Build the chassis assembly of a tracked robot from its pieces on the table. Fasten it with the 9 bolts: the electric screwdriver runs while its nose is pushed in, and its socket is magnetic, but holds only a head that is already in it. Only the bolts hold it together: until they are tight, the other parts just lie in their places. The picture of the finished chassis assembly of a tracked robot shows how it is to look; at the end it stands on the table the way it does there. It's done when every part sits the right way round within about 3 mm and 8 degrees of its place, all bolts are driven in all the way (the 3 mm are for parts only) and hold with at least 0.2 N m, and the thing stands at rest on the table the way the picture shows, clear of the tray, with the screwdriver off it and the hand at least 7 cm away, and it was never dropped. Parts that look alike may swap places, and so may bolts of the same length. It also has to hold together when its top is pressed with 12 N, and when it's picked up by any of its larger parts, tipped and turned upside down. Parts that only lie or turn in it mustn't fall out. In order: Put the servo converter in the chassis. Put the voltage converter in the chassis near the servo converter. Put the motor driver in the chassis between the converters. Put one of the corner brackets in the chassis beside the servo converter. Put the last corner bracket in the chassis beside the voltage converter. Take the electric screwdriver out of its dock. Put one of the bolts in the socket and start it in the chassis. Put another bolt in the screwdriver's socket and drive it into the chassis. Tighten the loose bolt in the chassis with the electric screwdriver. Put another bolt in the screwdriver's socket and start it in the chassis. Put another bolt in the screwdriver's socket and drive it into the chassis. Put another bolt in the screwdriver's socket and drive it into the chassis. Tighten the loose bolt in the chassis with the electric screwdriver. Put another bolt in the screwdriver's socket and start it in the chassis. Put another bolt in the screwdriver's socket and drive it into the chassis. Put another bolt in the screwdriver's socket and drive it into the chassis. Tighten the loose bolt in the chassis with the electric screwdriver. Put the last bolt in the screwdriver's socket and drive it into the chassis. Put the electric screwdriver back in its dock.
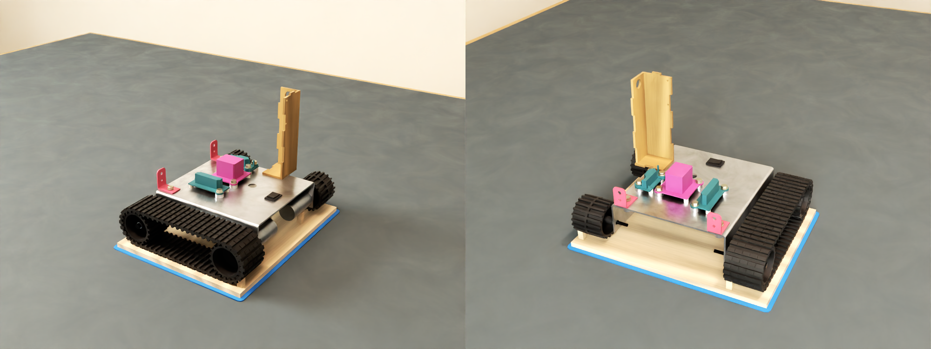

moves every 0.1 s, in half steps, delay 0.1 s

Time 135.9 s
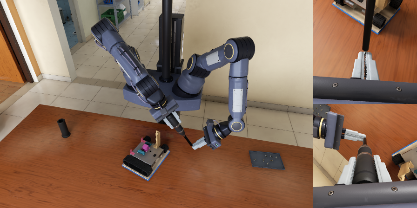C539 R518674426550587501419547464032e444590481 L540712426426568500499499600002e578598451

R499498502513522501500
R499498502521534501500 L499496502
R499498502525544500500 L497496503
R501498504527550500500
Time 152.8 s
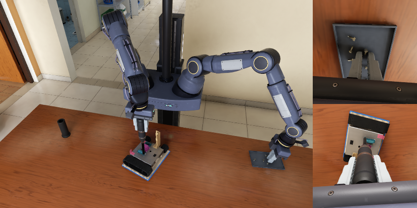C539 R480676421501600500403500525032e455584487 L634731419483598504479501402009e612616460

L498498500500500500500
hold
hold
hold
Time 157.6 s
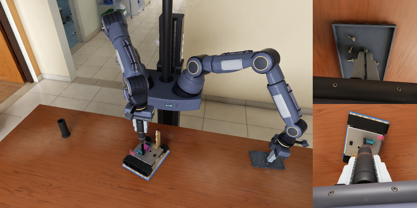C539 R480677420501600500403501525032e454584487 L634731419483598504479501402002e612616460

hold
R499502502 L499492502
R499504502 L499484502
R499506502 L497478503500498500500
R499508502 L495476503500494500500
R499508502 L484480504502484501500
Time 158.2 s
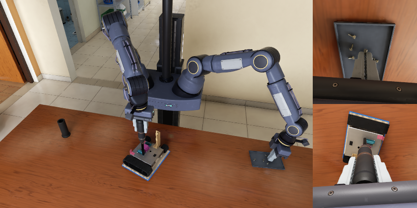C539 R480678420501600500403500525032e455584486 L633728419483598504480501402002e611614461

L472482503505470505500
L453482503510450506500
R499506502 L442478506514434507500
L432476509516428508500
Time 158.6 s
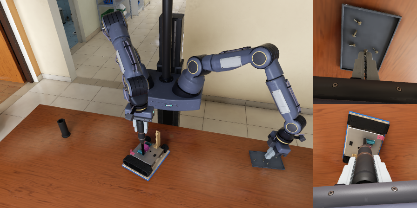C539 R480678420500600500403500525032e455584486 L627725419479598504507505400002e607609461

L426478508519422510500
L424482509521420511500
L426490508521422511500e466480488
L424494509525420510500
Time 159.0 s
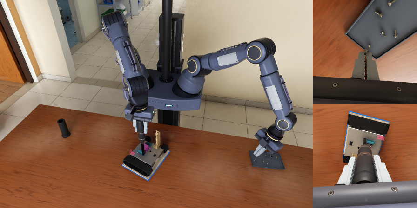C539 R480678420501600500403500525032e455584486 L612721421471596503558520421002e601603460

R499506502 L424496509527424510500
L423498507528424512500
L421498507528424512500
L421498507532424511500
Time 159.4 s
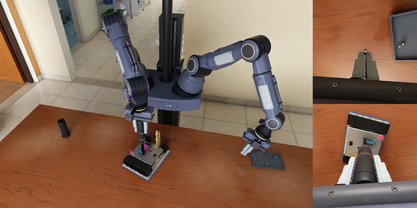C539 R480678420500600500403500525032e455584486 L596721422463593502588536468002e594601457

L424496509533424510500
R499506502 L424498509533424510500
L424498509536426512500
L422498509538428511500
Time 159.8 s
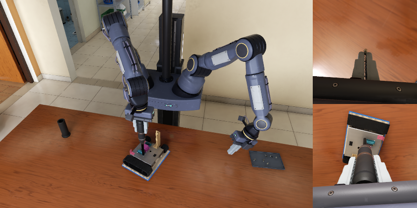C539 R480678420500600500403500525032e455584486 L580720424455589501586543527002e588599455

L424498509538428511500
L421500507540428513500
L423500507540430513500e463502483
R499506502 L423500507542430512500
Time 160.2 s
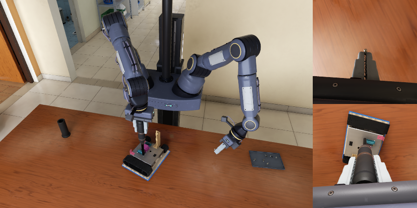C539 R480678420501600500403500525032e455584486 L564721425447585501556534576002e581599451

L424500509544432512500
L434502506540442511500
L443502504533452508500
L460498504524466506500
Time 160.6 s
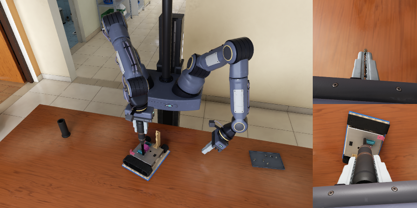C539 R480679420501600500403500525032e455585486 L550721426441581500514510599002e574600448

L474492504516480504500
L484490502507490502500
R499506504 L490490500
hold
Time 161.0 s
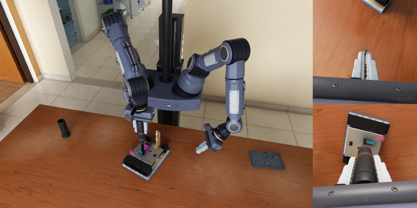C539 R480679420501600500403500525032e455585486 L545720426439579500500500600002e573599449

L499496502
hold
R499506502
hold
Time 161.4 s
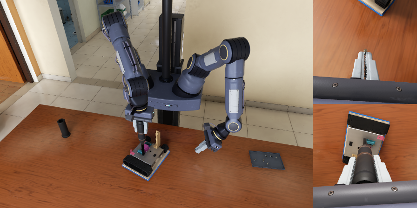C539 R480679420501600500403500525032e455585486 L545720426439579500500500600002e573599449

hold
hold
hold
hold
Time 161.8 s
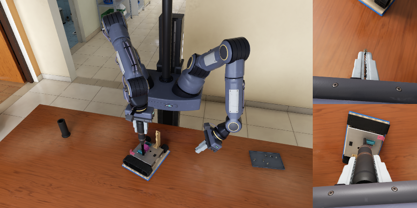C539 R480679420500600500403500524032e455585486 L545720426439579500500500600002e573599449

hold
hold
hold
hold
